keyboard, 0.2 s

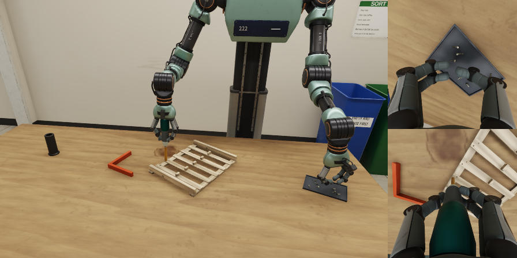R -116 474 915, -3 100 -2, 100 3 -8, 21, tips 0 -20 145, 12 20 146, -12 16 145. L 531 574 750, 19 98 3, -97 19 -17, 9, tips 0 14 130, 12 -13 131, -12 -12 131. Base. Camera 605, 0 43 90, 100 -1 0

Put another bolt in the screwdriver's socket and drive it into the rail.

R> x15
